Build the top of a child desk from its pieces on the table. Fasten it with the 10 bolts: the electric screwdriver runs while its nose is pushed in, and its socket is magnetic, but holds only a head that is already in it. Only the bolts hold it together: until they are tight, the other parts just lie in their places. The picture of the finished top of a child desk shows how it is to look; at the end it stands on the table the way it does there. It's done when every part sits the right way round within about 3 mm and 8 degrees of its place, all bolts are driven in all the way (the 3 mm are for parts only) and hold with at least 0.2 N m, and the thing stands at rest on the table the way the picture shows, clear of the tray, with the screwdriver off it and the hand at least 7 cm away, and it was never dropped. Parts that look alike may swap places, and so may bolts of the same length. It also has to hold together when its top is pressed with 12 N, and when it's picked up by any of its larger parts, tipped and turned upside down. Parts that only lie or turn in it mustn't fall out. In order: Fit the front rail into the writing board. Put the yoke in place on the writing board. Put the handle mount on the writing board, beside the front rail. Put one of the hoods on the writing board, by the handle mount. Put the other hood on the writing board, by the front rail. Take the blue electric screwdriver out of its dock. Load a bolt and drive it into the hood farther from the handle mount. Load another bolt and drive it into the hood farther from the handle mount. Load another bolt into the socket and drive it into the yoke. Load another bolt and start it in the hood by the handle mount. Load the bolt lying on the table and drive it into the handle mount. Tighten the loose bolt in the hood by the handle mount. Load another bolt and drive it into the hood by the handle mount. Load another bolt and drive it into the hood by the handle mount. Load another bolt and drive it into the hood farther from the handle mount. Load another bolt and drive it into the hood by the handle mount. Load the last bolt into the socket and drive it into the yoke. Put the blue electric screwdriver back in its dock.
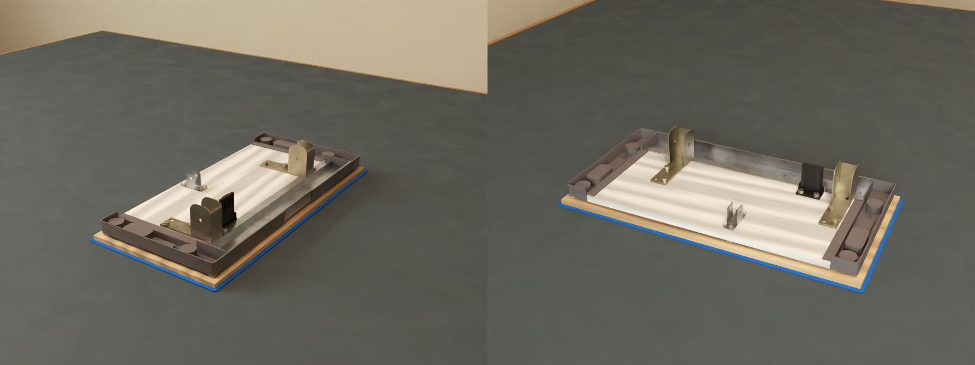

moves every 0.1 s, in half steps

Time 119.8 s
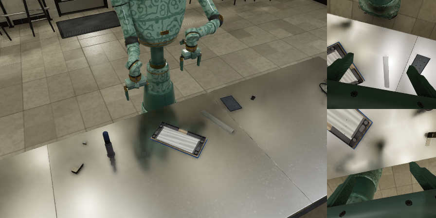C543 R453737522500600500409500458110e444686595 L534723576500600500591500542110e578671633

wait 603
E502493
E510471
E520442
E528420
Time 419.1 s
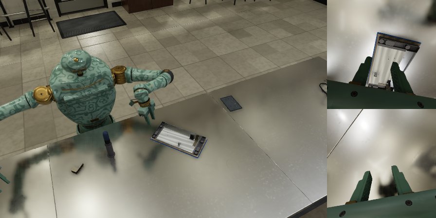C543 R290783403552583480464500407041e245741485 L474767500522597489546499589040e497733566

B500523500
B500534500
B500543499
B500550499
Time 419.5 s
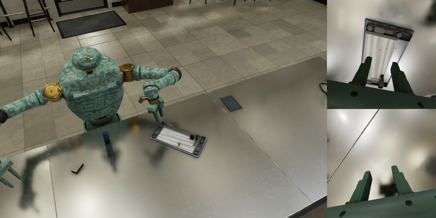C543 R305783410552583480464500407041e258741491 L489767507522597489546499589040e510733572

B500558499
B500562499
B500565499
B501566499
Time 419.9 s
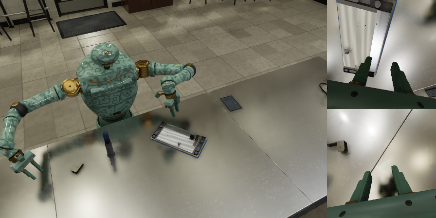C543 R327782420551583480464500407041e282741503 L510767516522597489547499588040e534733583

B501565499
L500500500 B500563499
B500556500
B500551500
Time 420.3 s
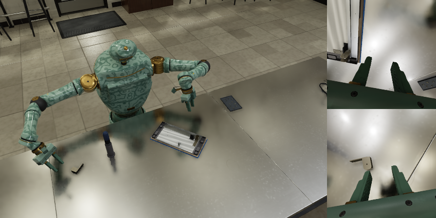C543 R353782433551583480464500407041e307741514 L538767528522597489547500588040e559733593

B500542500
B500533499
B500522499
B500511500
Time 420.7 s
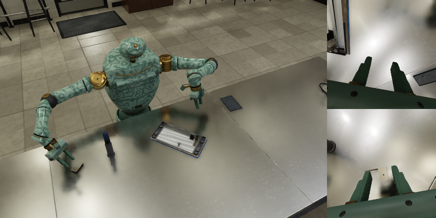C543 R365782438551583480464499407041e320741520 L549768533522597489547500588040e572733599

hold
hold
hold
hold
hold
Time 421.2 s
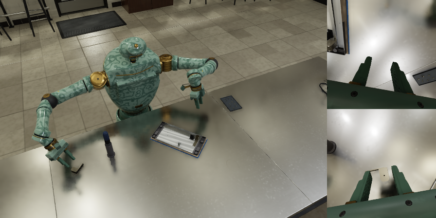C543 R365782438551583480464500407041e321741520 L549767533522597489547499588040e573733600

hold
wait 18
R500502500500500500503
R500512500
R502526501500500500496
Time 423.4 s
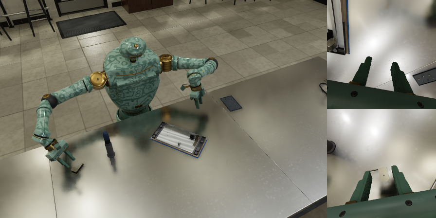C543 R365783438551583480464500407041e321741520 L549767533522597489547499588040e573733599

R504538502
R503546503500498500494
R502546501
R500544500
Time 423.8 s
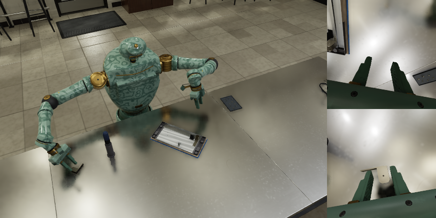C543 R366793438552583480465500406035e321743520 L549767533522597489547499588040e573733599

R500538500
R502530501
R502520501
R500510500
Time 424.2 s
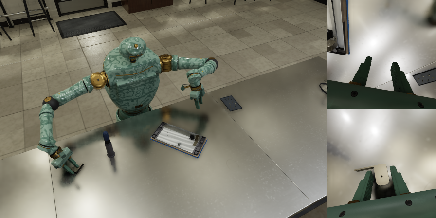C543 R366800438552583480465500406035e322745519 L549767533522597489547499588040e573733599

hold
R500500500
R500498500500500500487
hold
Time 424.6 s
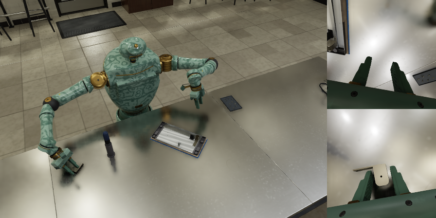C543 R366801438552583480465500406029e322745519 L549767533522597489547499588040e573733599

hold
R499498502500500500497
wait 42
R500496500
R502492501
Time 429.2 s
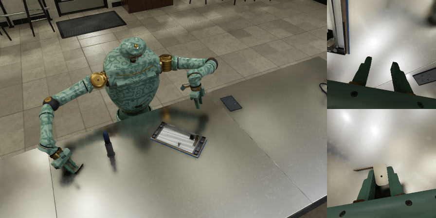C543 R366801438552583481465500406024e322745519 L549767533522597489547499588040e573733599

R501478503
R501464503498500499500
R507450510496498498500
R515438515495496498500
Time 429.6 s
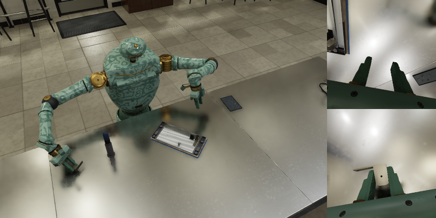C543 R366795438552583480465499406024e321743521 L549767533522597489547499588040e573733599

R524424524492496499500
R533416534488494497500
R537416539487492494500
R540416538487492494500
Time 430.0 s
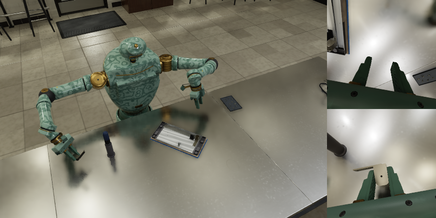C543 R373776445554580475469491405024e317734527 L549767533522597489547499588040e573733599

R541416536487492494500
R541416536485492495500
R542418538485492495500
R542418538485492493500
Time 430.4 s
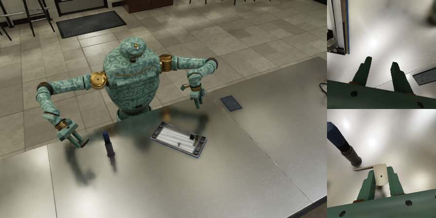C543 R382758453558575469473482405024e314727533 L549767533522597489547499588040e573733599

R542416538485490493500e495494511
R541416540486490496500
R541420540486492496500
R546426538486492496500
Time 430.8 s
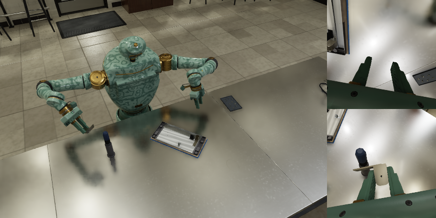C543 R391740461562570465478472406024e314726534 L549767533522597489547499588040e573732600

R555440533487488494500
R567460532486484492500
R581482530486480492500e524542447
R593500528488478492500
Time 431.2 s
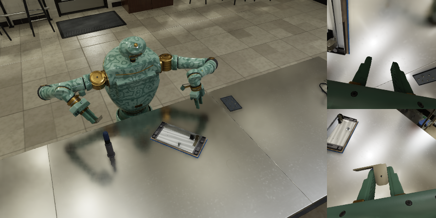C543 R403731468568564464485464408024e317732526 L549767533522597489547499588040e573733599

R599512529488476492500
R597508533486476492500
R597508533486476492500
R595512527488476492500e566552435
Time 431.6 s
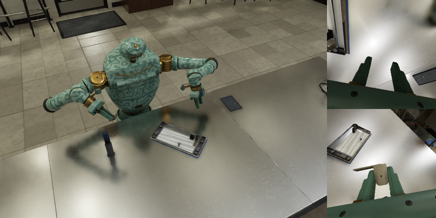C543 R425733474577557472500456410024e328743511 L549767533522597489547499588040e573733599

R596514525488476492500
R594512529488476492500
R594510531488476492500
R594510529488476492500
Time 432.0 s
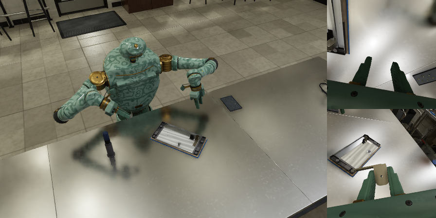C543 R449737481585550484515447417024e344752499 L549767533522597489547499588040e573733599

R589516527483476494500
R577520528477476498500
R563526530470474504500
R550534529461474509500
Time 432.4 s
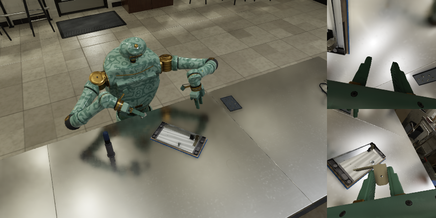C543 R467741487588548492530434432024e360759493 L549767533522597489547499588040e573733599

R538542528454474514500
R532548527449472517500
R528548526446472518500
R528550526446474518500
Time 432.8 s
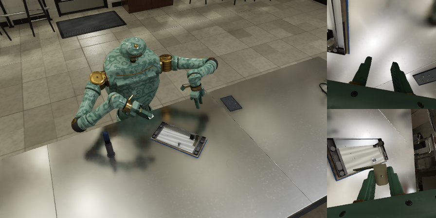C543 R474751493583555491550419469024e369762492 L549767533522597489547499588040e573733599

R530548526446474518500e540518498
R530546526446472518500
R531548525448472518500
R531548525449474517500
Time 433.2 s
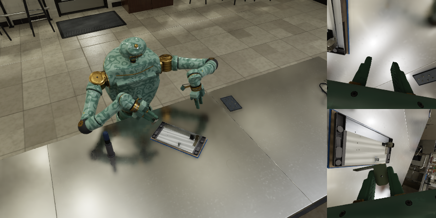C543 R481762499578561484563423513024e378766491 L549767533522597489547499588040e573733599

R530548526446474518500
R528546530446472518500
R530546531446472518500
R532548527447472516500
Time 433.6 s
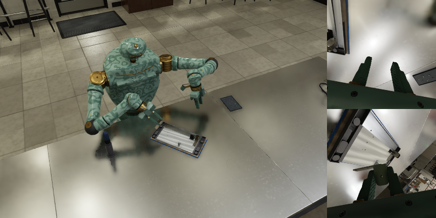C543 R488773505574562475564446555024e387769492 L549767533522597489547499588040e573733599

R532548525449474517500
R530546526446474518500
R529540524450474515500e534514511
R524534520457476513500
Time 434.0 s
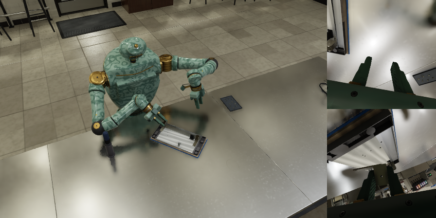C543 R495783510572559465555481582024e395772495 L549767533522597489547499588040e573733599

R517528516466482511500
R511516509479490508500
R506508505489494504500
hold
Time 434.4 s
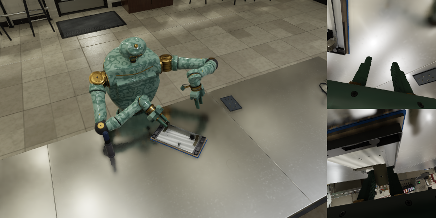C543 R498788512572558461547501588024e399773495 L549767533522597489547499588040e573733599

hold
hold
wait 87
R499500502
R504504500
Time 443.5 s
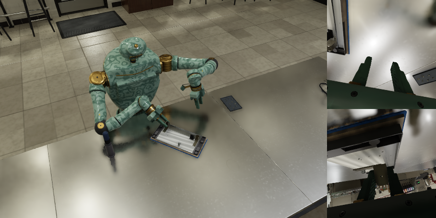C543 R498788512572557462547500588024e399773495 L549767533522597489547499588040e573733599

R510510498
R513516495
R516520494
R513520495499498497500
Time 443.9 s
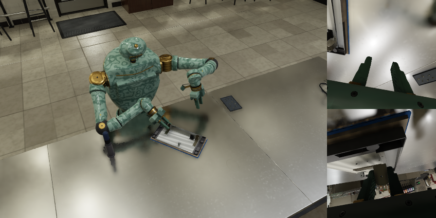C543 R501792511572557462547500589024e400774496 L549767533522597489547499588040e573733599

R508518497
R503512499
R501508503
R499506502
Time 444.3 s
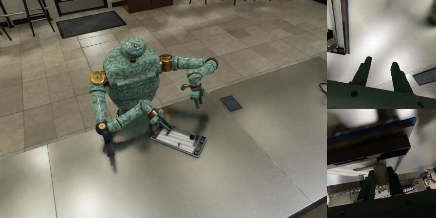C543 R502795511573556462546501589024e399775497 L549767533522597489547499588040e573733599

hold
hold
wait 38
R499502502502500501509
hold
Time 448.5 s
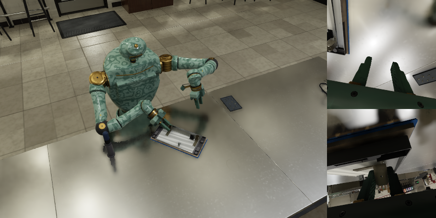C543 R502795511573557462546501589031e399775497 L549767533522597489547499588040e573733599

hold
hold
R497496501
R496492500
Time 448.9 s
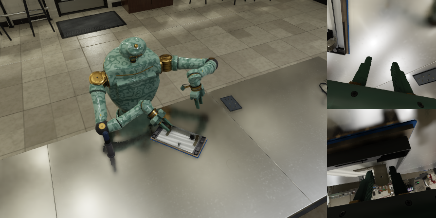C543 R502795511573557462546501589033e399775497 L549767533522597489547499588040e573733599

R492484503
R488474508
R485466509500500500511
R486462507
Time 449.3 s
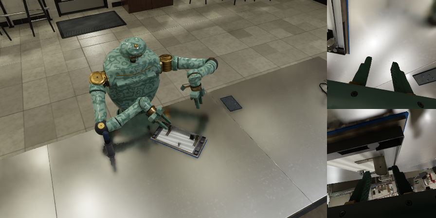C543 R499789512573557462546500589044e399773496 L549767533522597489547499588040e573733599

R489462506500500500514
R494468504
R497474501500500500503
R497482501
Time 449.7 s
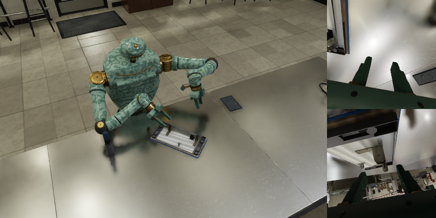C543 R498783513573557462546500589060e399770494 L549767533522597489547499588040e573733599

R499490502
hold
hold
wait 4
B500502500
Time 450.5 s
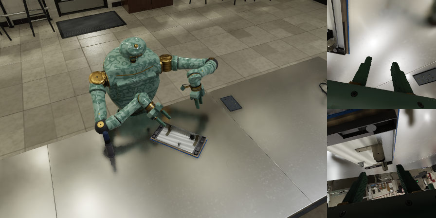C543 R498782513573557462546500589060e400769494 L549767533522597489547499588040e573733599

B500508500
R499498502 B500518500
B500528500
B500537500
